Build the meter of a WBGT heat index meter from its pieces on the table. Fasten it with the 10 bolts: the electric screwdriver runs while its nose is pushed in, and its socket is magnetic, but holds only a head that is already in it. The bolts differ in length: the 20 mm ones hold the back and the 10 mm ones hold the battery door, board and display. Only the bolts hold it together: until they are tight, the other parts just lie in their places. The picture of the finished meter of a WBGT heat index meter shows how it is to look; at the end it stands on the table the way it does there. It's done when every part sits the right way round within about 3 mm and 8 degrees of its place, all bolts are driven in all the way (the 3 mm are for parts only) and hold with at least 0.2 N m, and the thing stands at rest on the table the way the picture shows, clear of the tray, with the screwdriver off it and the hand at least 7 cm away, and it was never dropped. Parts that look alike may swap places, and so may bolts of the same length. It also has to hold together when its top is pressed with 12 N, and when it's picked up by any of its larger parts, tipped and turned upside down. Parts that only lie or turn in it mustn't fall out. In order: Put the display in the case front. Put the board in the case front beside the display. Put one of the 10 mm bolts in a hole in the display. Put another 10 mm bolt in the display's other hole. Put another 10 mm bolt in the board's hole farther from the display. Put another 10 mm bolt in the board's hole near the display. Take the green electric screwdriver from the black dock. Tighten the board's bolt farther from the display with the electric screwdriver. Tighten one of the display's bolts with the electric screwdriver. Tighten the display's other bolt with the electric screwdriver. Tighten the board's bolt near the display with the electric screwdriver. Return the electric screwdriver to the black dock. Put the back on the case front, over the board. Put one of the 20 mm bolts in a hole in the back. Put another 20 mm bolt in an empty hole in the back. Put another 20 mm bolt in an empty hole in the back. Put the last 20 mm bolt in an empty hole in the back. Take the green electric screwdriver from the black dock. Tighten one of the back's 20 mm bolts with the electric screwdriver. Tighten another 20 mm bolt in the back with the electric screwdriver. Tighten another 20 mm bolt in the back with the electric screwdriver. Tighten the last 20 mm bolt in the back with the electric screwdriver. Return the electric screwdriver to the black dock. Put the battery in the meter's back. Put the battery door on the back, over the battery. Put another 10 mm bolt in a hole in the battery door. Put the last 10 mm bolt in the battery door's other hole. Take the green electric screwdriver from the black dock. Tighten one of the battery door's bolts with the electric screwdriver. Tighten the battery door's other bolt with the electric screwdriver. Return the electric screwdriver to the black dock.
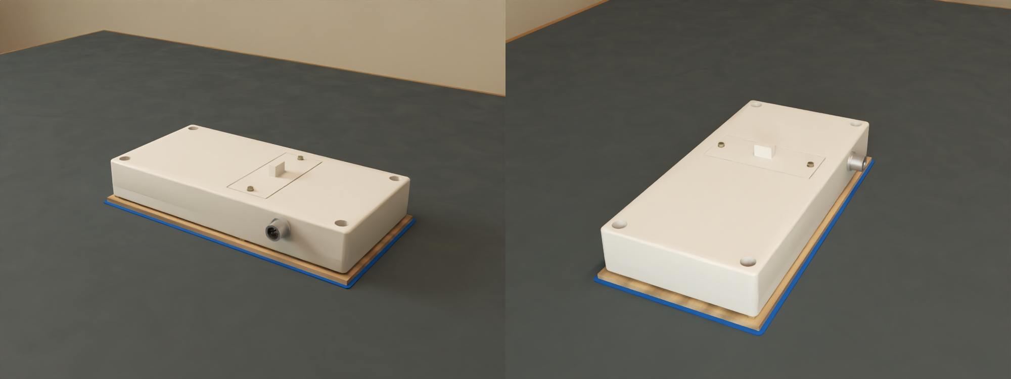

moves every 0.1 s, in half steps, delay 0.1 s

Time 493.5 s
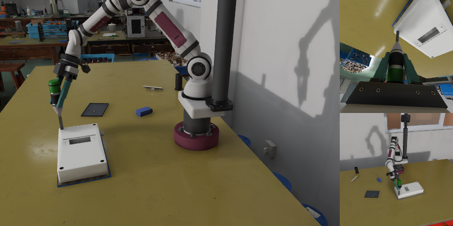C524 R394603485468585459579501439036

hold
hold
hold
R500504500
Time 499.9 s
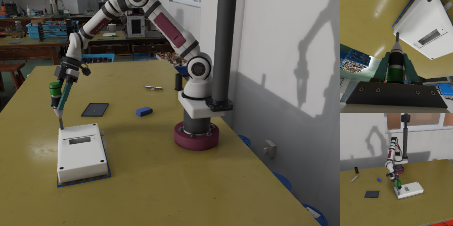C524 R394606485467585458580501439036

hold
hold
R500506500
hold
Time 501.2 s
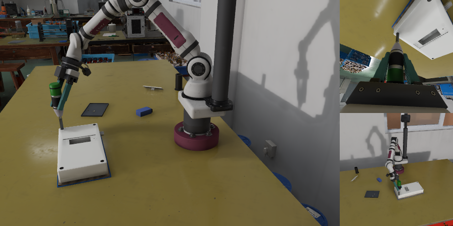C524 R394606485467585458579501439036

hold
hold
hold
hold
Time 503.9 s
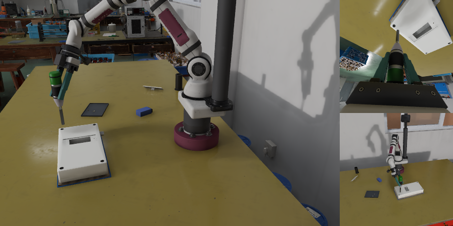C524 R399595480470585457584502445036

R580498416499464499500
R580498416499464499500
R580498416499464499500
R580498416499464499500
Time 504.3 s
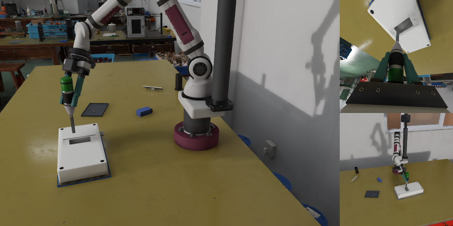C524 R415595463481585451594502467036

R582498415499464499500
R581500414499462499500
R580500416499462499500
R574498421497466497500
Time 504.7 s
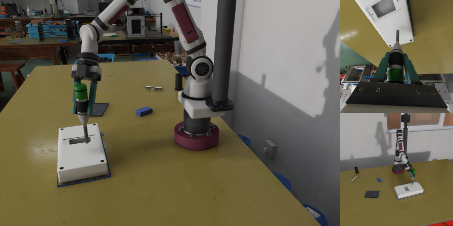C524 R431595445494585448600502492036

R565498435497472497500
R542498457499482499500
R522498476499490499500
hold
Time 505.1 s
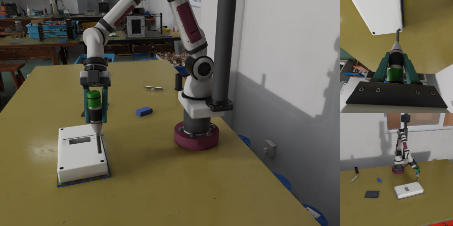C524 R444595431504585448599502511036

R503498497
hold
hold
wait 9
R501502501
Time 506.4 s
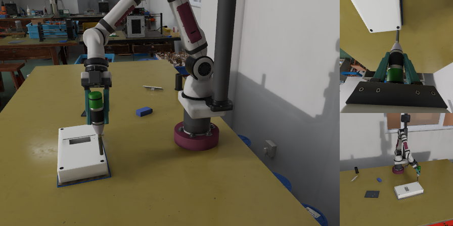C524 R445595430506585447599501513036

R501506501
R500508500
R500508500
R500510500
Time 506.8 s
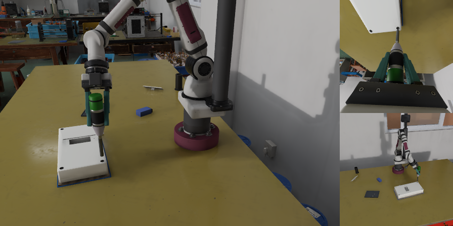C524 R446597430506585447599501513036

R500510500
R500510500
R499510501
R499510501
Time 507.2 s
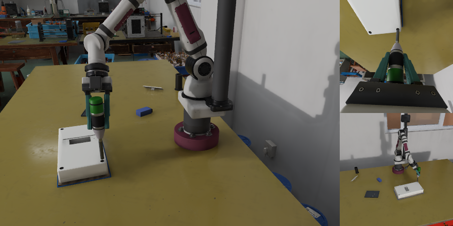C524 R446599429506585447599501513036

R500508500
R501508499
hold
R503500500
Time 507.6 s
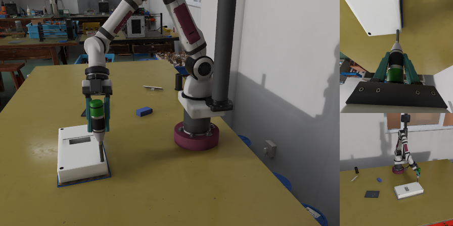C524 R446601429506585447599501513036

R501498501
R500498503
R497500503
R497500503
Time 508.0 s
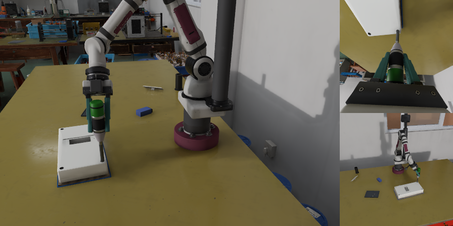C524 R446601430506585447599501513036

hold
R497498500
R497498497
R498498496
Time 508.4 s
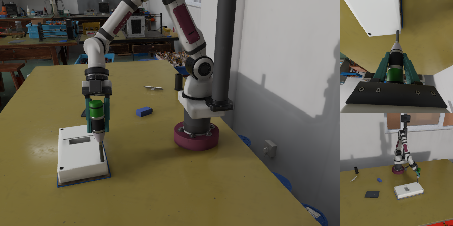C524 R445602430506585447599501513036

R501498496
R503498497
R504498498
R504498501
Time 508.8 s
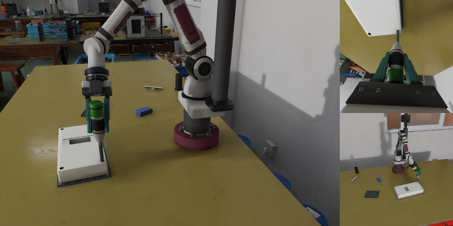C524 R445602429506585448599501513036

hold
R500498503
R499500504
R496500504
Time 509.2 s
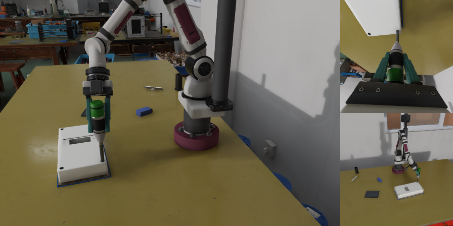C524 R446602429506585447599501513036

R497502500
R499504499
R501506499
R501508499
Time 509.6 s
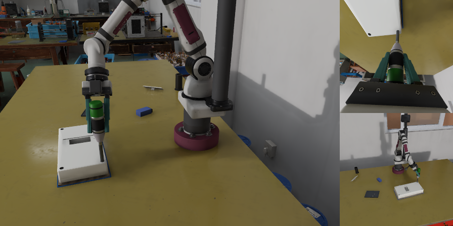C524 R445602430506585447599501513036

R501510499
R501508499
hold
hold
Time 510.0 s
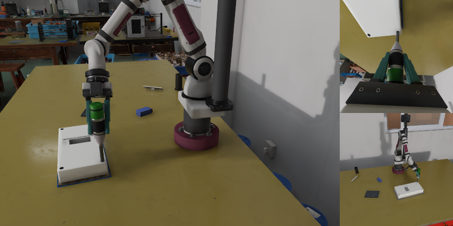C524 R446603429506585447599501513036

hold
hold
hold
R500502500
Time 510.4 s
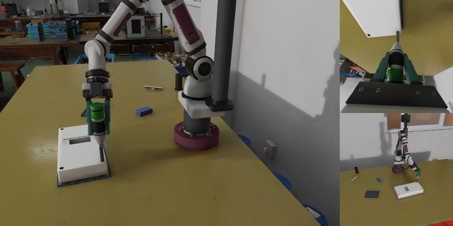C524 R446603429506585447599501513036

hold
R500504500
hold
R500506500
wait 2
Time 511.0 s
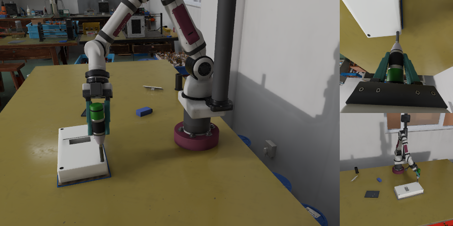C524 R445604429506585447599501513036

hold
R499504499
hold
R501506499
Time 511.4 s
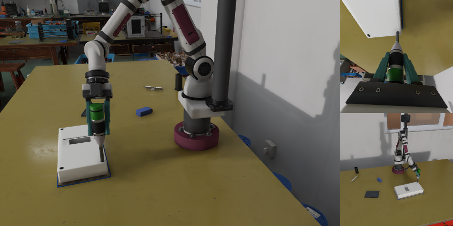C524 R445604429506585447599501513036

hold
hold
hold
hold
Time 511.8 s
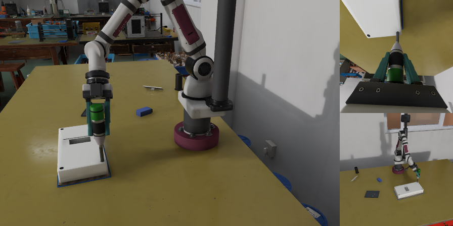C524 R445604429506585447599501513036

hold
hold
hold
R500504500
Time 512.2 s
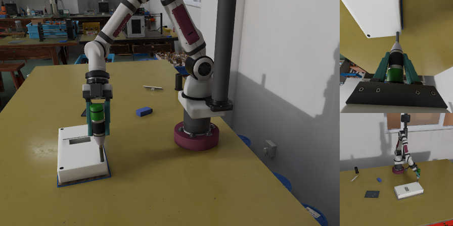C524 R445604429506585447599501513036

hold
hold
R500504500
hold
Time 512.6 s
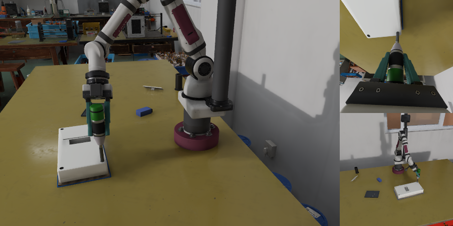C524 R445604429506585447599501513036

R500504500
hold
hold
hold
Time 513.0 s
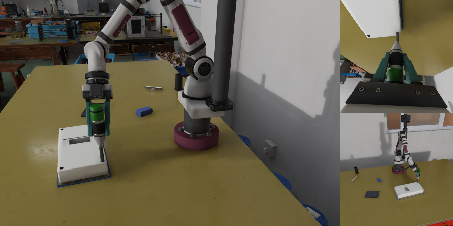C524 R445605430506585447599501513036

R501504499
hold
hold
R500504500
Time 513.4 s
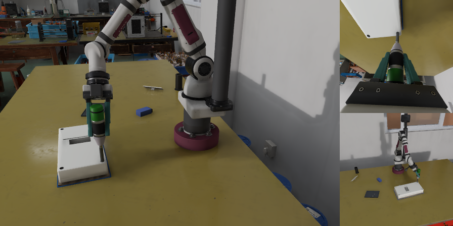C524 R445605429506585447599501513036

hold
hold
hold
hold
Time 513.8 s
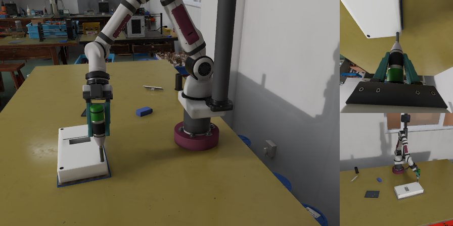C524 R445605430506585447599501513036

hold
R499504499
hold
hold
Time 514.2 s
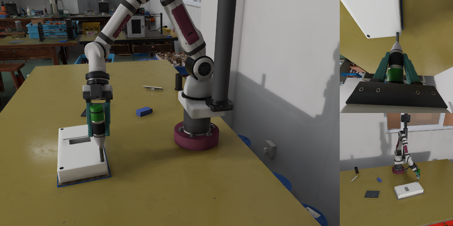C524 R445605429506585447599501513036

R500502500
hold
R500504500
hold
